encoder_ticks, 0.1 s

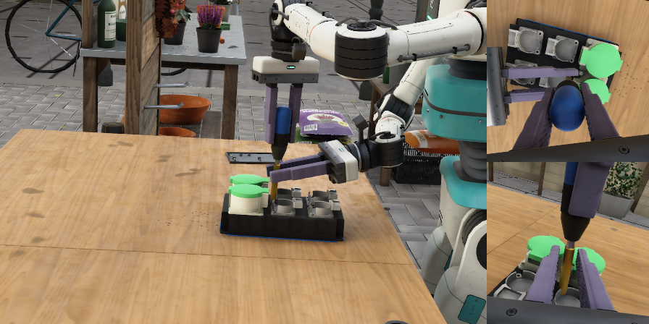R joints 26 2 -87 91 -53 -69 -99, 449 147 873, 93 32 -19, 34 -94 8, 24. L joints 80 39 -79 106 83 -96 4, 441 151 954, 1 -1 -100, 88 47 0, 36. Torso joints 397. Base. Camera 337 1789 1363, 10 -96 -27, -99 -12 6
2339,2073,1053,3080,1448,1267,923,24,2953,2489,1153,3258,2993,957,2095,36,397,0,0,2048

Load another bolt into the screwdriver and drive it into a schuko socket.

2339,2073,1053,3079,1449,1269,923,0,2952,2487,1151,3254,2996,955,2092,26,397,0,0,2048
